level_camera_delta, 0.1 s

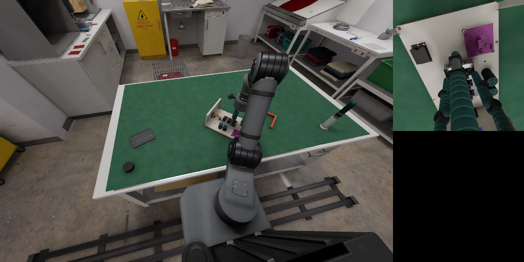R 263 656 565, 0 100 0, -5 0 -100, 54. Base. Camera 721, 0 80 60, 100 0 0

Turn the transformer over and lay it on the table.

R500496501500500500500 B500500500
